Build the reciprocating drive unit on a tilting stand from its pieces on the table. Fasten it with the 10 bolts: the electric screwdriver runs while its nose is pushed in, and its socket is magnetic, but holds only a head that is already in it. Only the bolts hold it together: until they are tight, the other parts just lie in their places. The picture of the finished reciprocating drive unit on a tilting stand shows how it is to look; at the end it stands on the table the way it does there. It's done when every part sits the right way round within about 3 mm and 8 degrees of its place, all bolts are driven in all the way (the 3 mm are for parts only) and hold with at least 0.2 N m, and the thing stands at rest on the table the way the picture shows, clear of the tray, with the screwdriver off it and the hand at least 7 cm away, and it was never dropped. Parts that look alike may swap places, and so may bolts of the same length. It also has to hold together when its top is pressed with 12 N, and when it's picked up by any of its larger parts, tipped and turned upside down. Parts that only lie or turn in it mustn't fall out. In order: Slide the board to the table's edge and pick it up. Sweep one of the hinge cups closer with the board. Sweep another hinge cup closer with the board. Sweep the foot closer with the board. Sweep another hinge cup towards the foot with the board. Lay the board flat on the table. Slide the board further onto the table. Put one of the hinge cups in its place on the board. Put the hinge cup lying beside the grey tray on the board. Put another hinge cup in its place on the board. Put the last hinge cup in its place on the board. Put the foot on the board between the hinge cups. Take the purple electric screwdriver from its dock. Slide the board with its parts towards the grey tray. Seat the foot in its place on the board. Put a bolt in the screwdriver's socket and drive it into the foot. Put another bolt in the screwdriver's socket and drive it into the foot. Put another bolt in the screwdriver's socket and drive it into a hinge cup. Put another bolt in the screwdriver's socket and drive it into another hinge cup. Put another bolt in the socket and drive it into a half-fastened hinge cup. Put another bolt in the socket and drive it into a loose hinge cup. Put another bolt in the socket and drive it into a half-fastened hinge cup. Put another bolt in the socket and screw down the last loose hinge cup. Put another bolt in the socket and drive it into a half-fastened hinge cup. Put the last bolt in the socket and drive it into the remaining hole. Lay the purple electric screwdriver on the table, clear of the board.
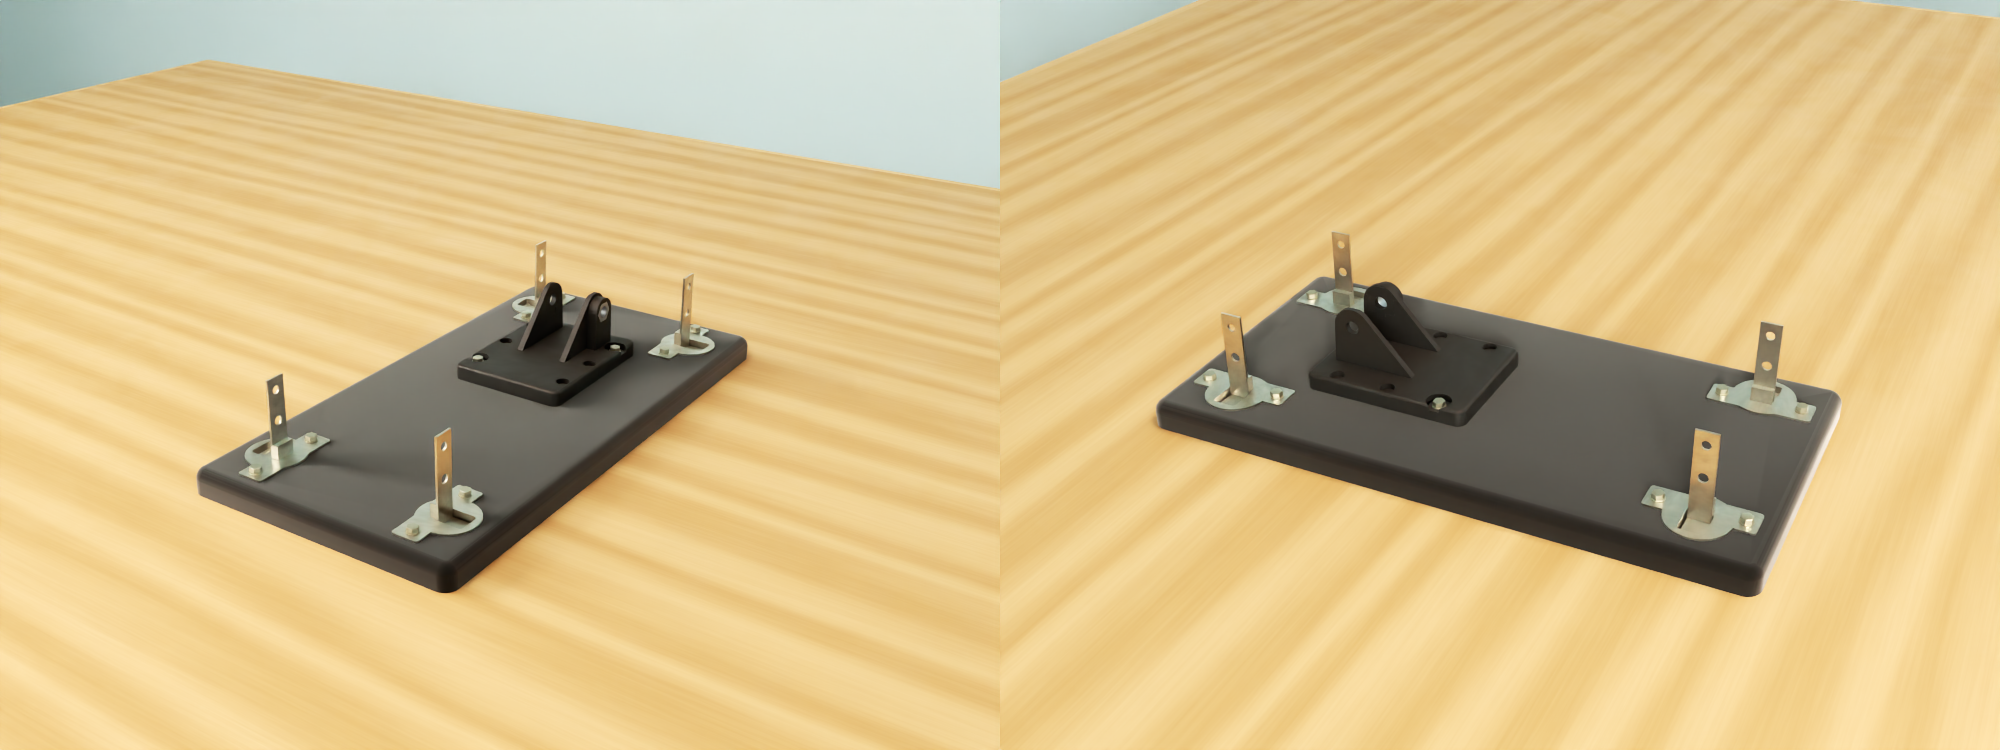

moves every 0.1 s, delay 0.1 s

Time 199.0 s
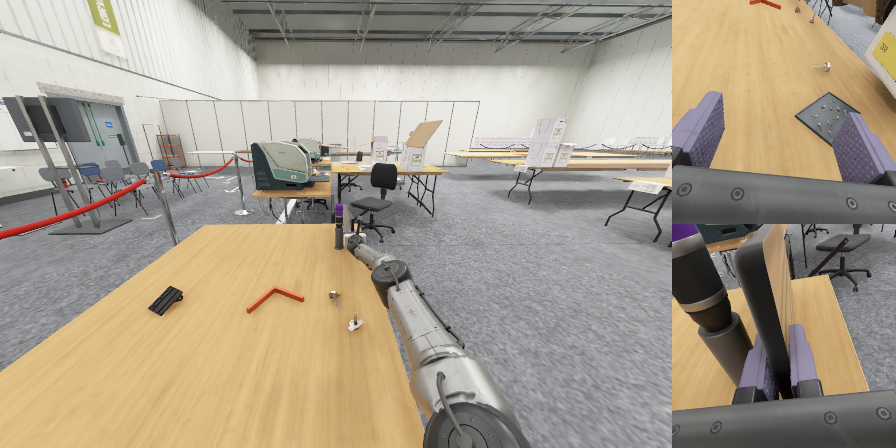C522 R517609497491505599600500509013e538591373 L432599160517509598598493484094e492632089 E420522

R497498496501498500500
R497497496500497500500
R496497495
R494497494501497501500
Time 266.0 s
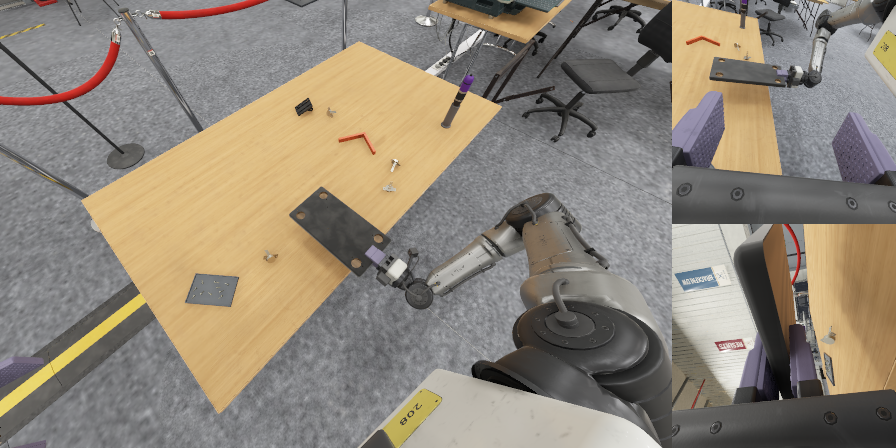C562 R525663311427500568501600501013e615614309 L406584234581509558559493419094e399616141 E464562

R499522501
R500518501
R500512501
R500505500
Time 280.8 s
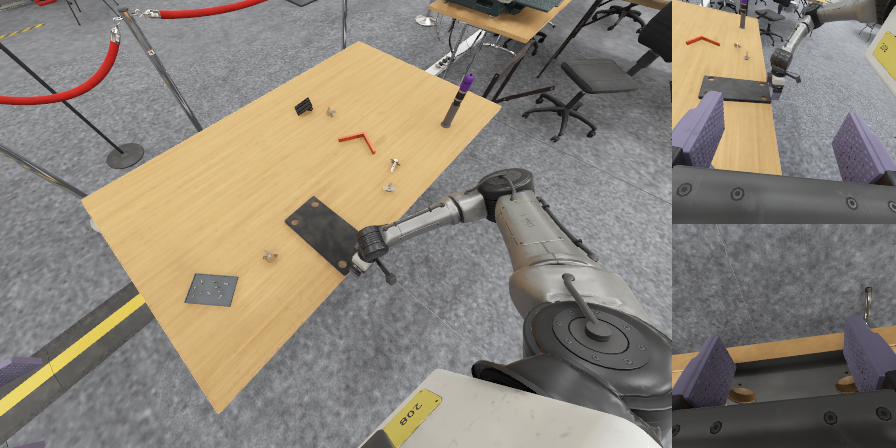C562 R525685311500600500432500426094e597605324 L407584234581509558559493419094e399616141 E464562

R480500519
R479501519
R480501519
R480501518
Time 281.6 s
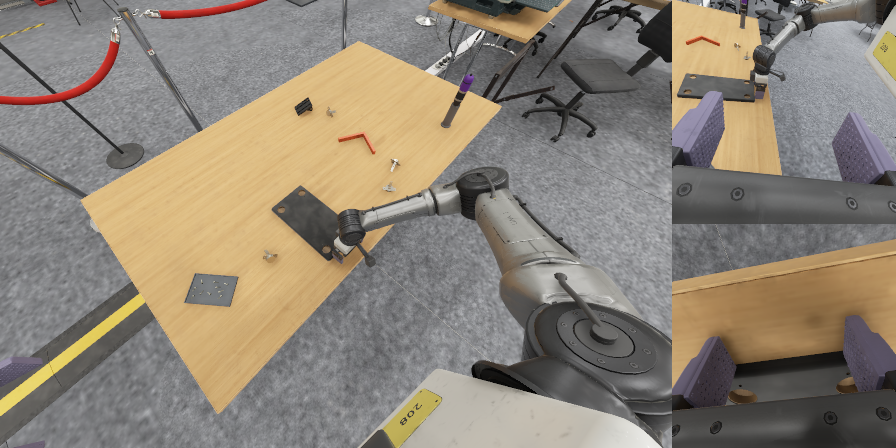C562 R512686323500600500432500427094e586607326 L406584234581509558559493419094e399616141 E464562

hold
hold
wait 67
R500499500
R501498500
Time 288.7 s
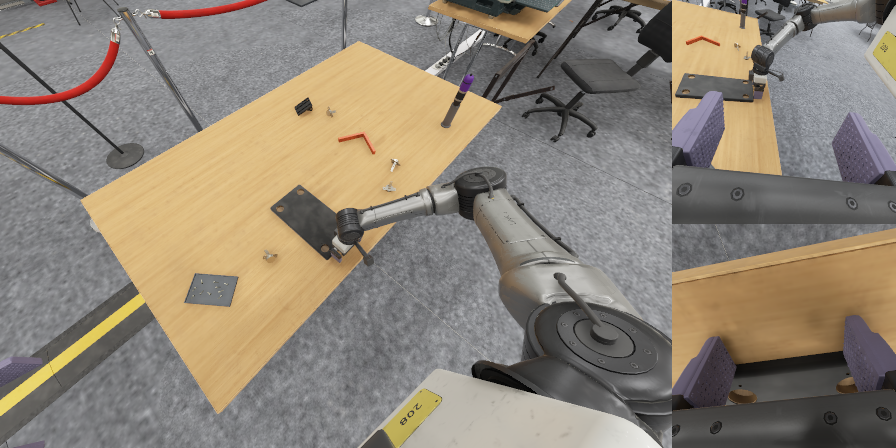C562 R511686323500600500432500427094e586607326 L406584234581509558559493419094e399616141 E464562

R503493499e502493502
R504488498500500500466
R504480498
R504474498
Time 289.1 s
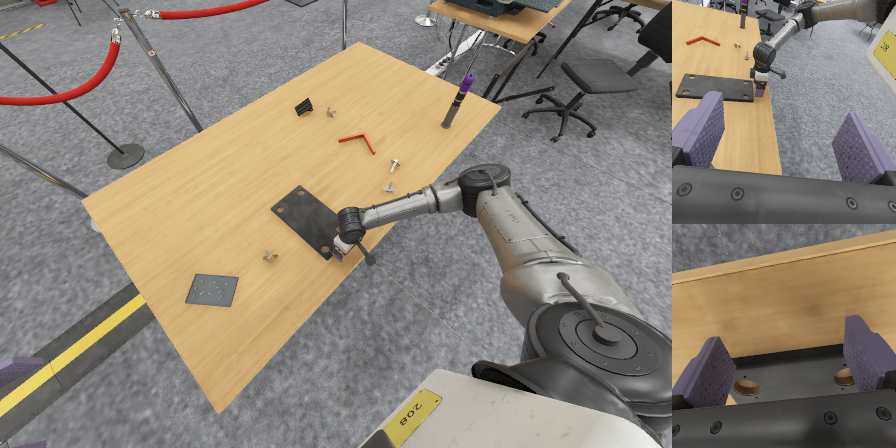C562 R513681323499600500432500427091e588604327 L406584234581509558559493419094e399616140 E464562

R505471502499499500500
R508472509499498500500
R514477519500497499500
R521484528500495499500
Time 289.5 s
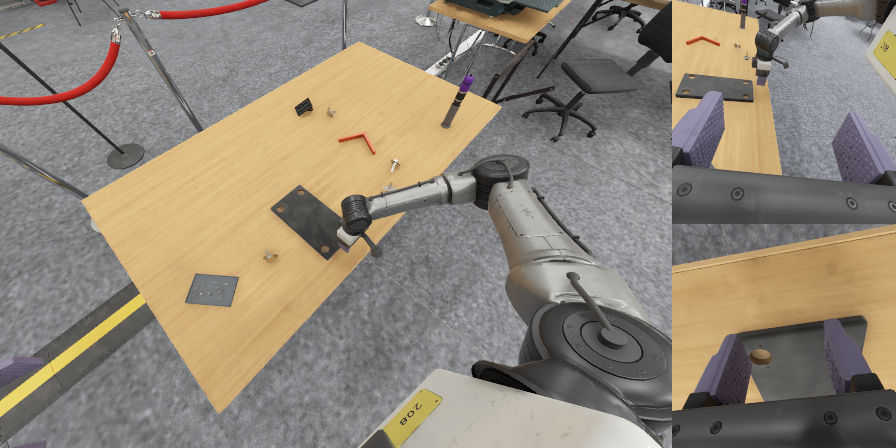C562 R515670325499600500434499425060e592599328 L406584234581509558559493419094e399616141 E464562

R527490535500494500500
R530494539500494500500
R531496540500494500500
R531496540500494500500e518485496
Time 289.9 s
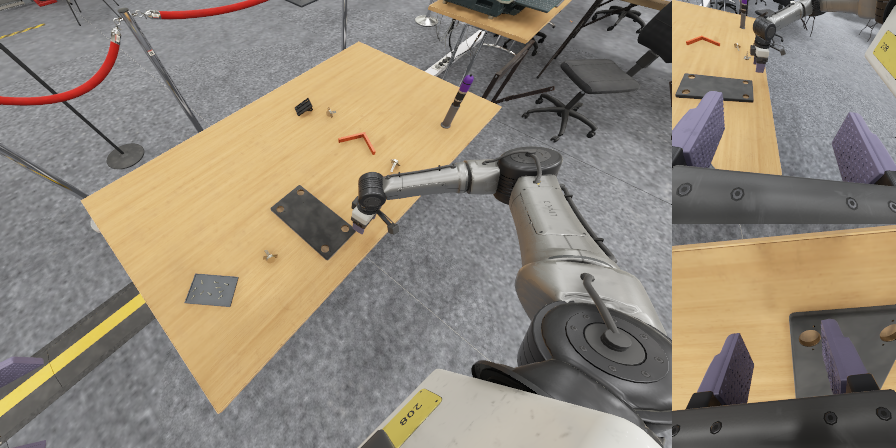C562 R527666341500600500440500420060e601593327 L406584234581509558559493419094e399616140 E464562

R531495540500494500500
R531494541500493500500
R531495541501493500500
R530495540501494500500
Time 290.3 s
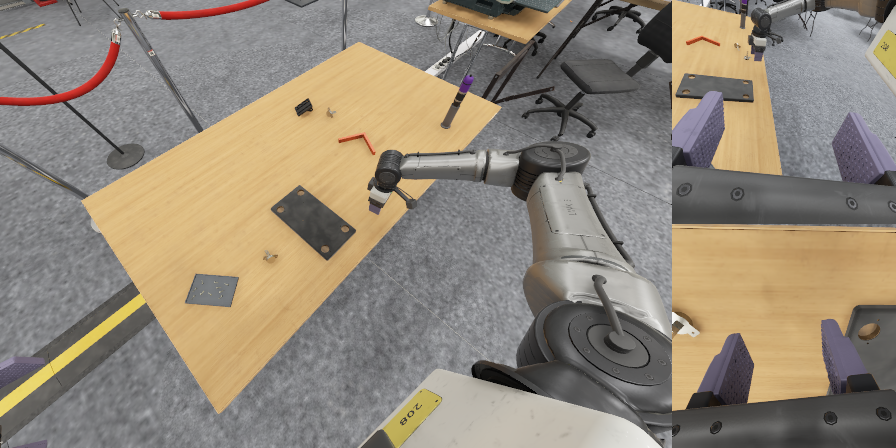C562 R542664360500600500450499414060e609587325 L406585234581509558559493419094e399616140 E464562

R530494540500494500500
R530494539500494500500
R528495536500494500500
R524497532501494499500
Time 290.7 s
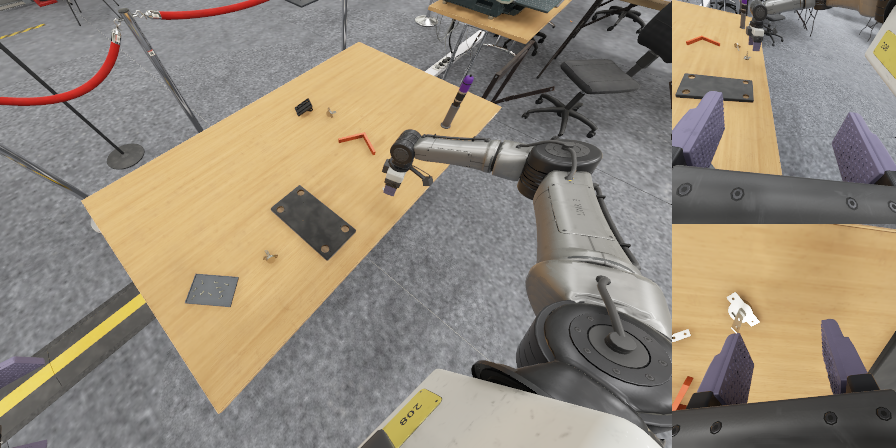C562 R555662377499600499458499409060e611586324 L406585234581509558559493419094e399616140 E464562

R518498524501496499500
R511498515500498500500
R505499507
hold
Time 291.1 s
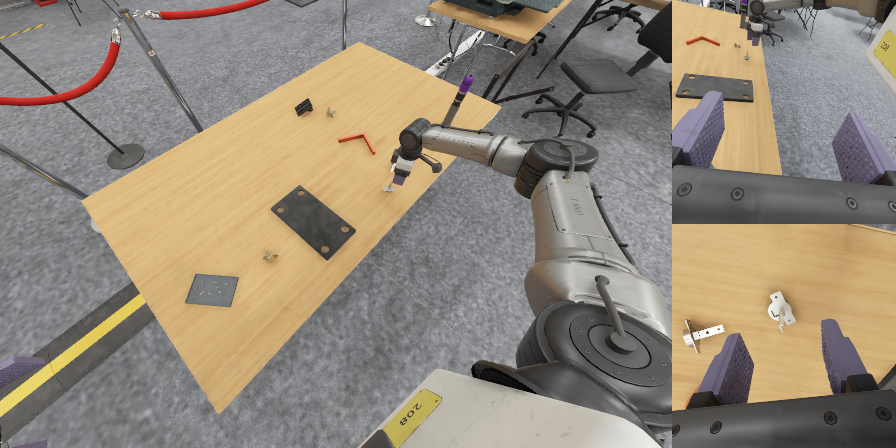C562 R561661384500600499462499408060e609586325 L406585234581509558559493419094e399616140 E464562

R500500500
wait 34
R499501500500499500462
R496506502500496500500e494500503
R491512504500492500500
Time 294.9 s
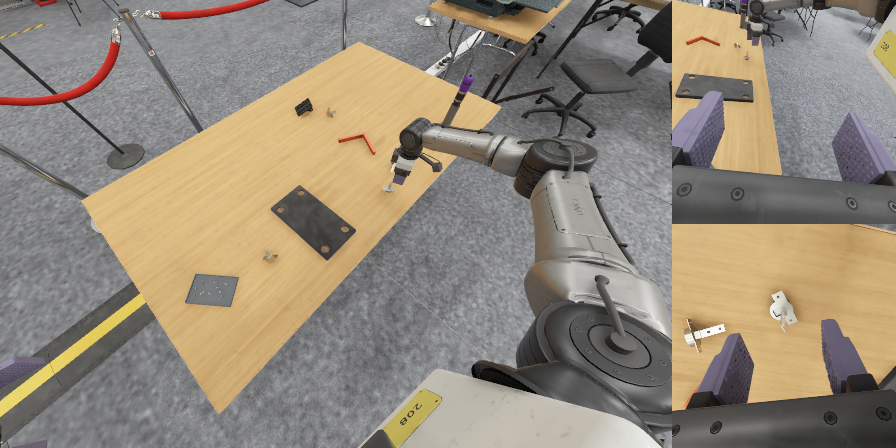C562 R560662385500600499464499407056e608586326 L406585234581509558559493419094e399616140 E464562

R486516507500487500500
R484520507500484499500
R487517506501486499500
R491512504501490500500
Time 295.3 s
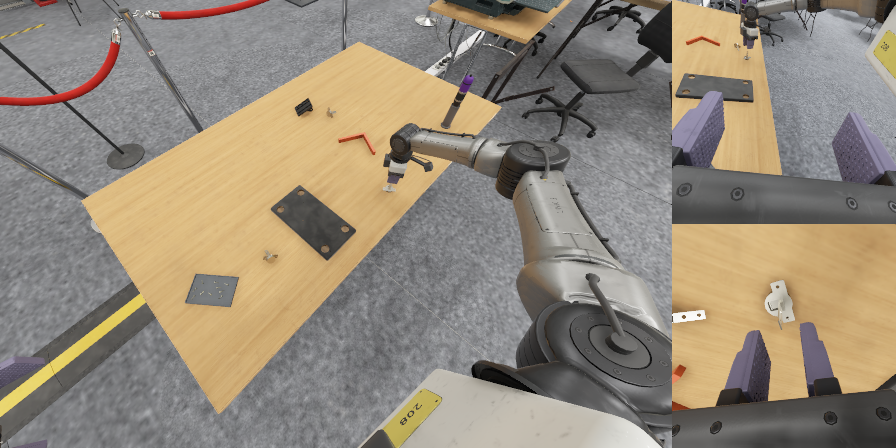C562 R555669387501600499481499402024e602589328 L406584234581509558559493419094e399616140 E464562

R496506502500495500500
hold
hold
hold
hold
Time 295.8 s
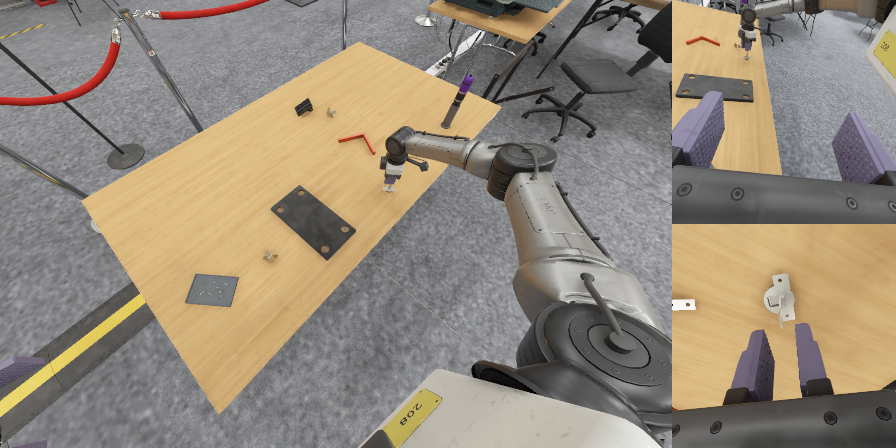C562 R553671388501600500488500401022e598591329 L406584234581509558559493419094e399616140 E464562

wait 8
R501504500
R501508500
R500512500
R499515500
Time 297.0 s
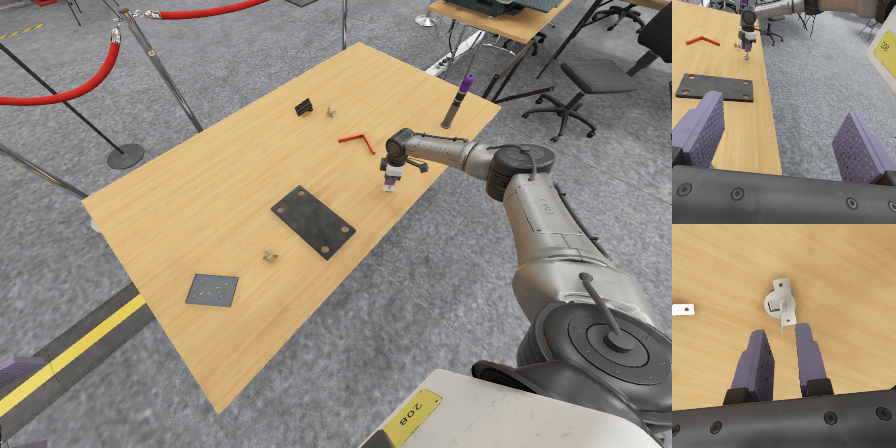C562 R553673388501600500488500401022e598592328 L406585234581509558559493419094e399616140 E464562

R499515500
R499513499
R500508500
R500505500
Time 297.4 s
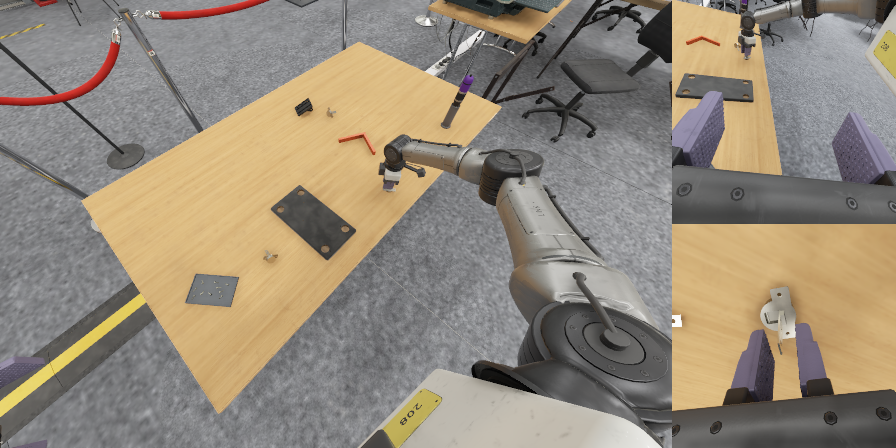C562 R553679388501600500488500401022e595596328 L406584234581509558559493419094e399616141 E464562

hold
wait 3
R500500501500500500478
hold
R500500500
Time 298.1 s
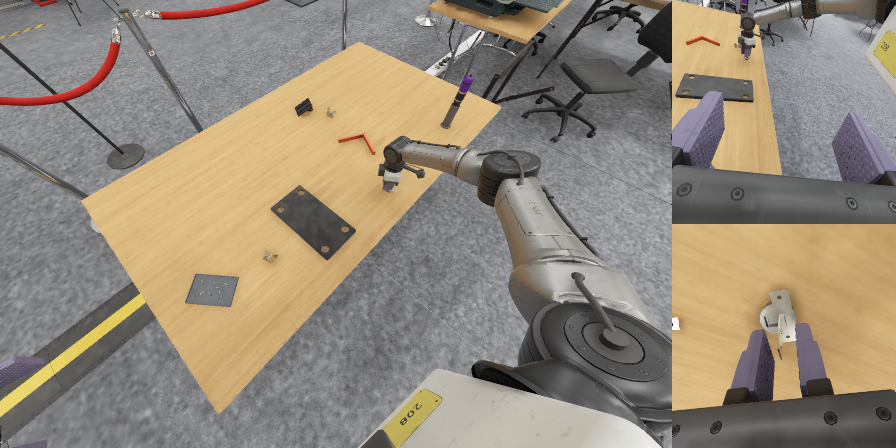C562 R553680388501600500488500401022e595596328 L406584234581509558559493419094e399616140 E464562

hold
hold
hold
hold
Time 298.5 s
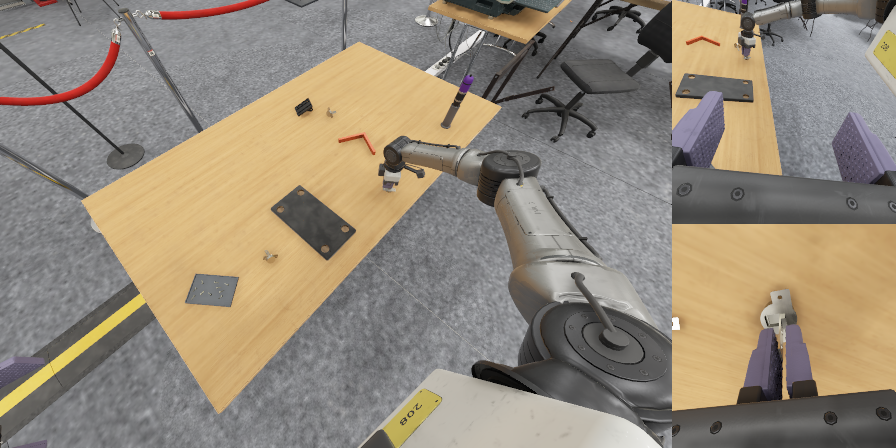C562 R553680388501600500488500401001e595596328 L406584234581509558559493419094e399616140 E464562

hold
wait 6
R500499500
R500497500
R500492500
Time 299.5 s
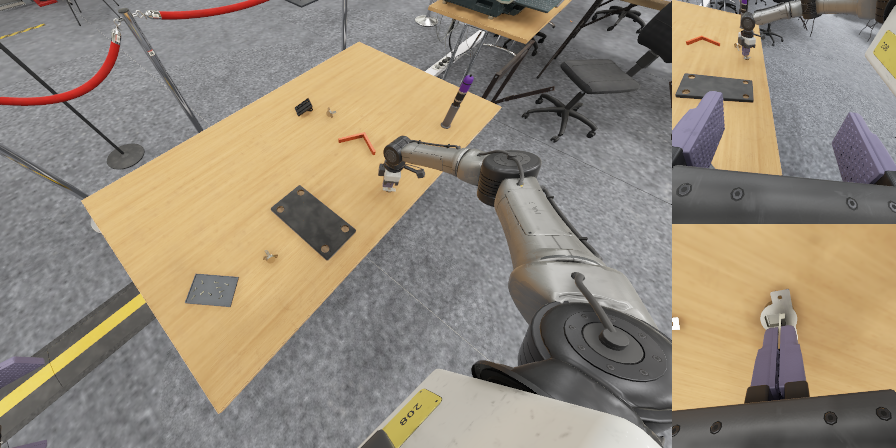C562 R553680388501600500488500401000e595596328 L406584234581509558559493419094e399616140 E464562

R500487500
R498482498500501500500
R495479495500502500500
R488480488500505500500e509487501
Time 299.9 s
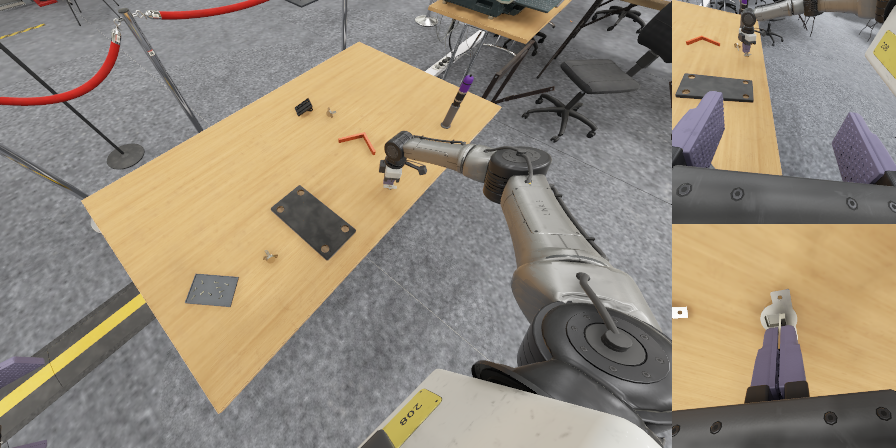C562 R553673387500600500487500401000e597594328 L406584234581509558559493419094e399616140 E464562

R481485480500508500500
R474489473500511500500
R468492468500512500500
R465495466500513500500
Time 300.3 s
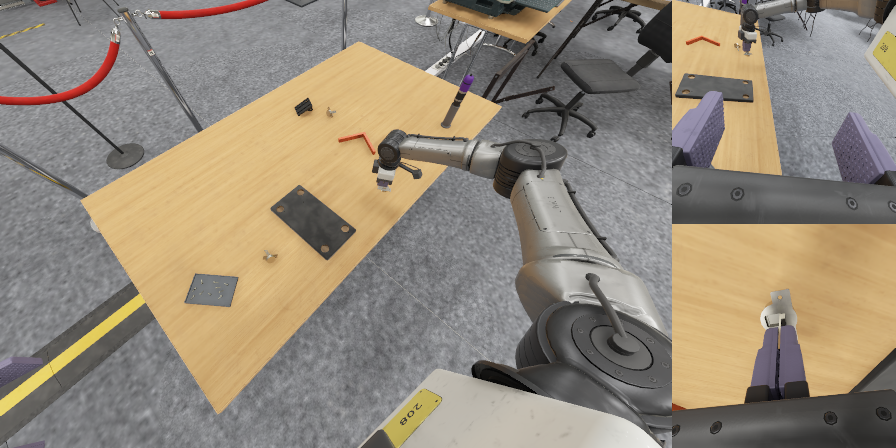C562 R543667378501600500474500404000e600589328 L406584234581509558559493419094e399616141 E464562

R464496466499514501500
R464496466499514501500e488501504
R464495467500514500500
R464494467500514500500
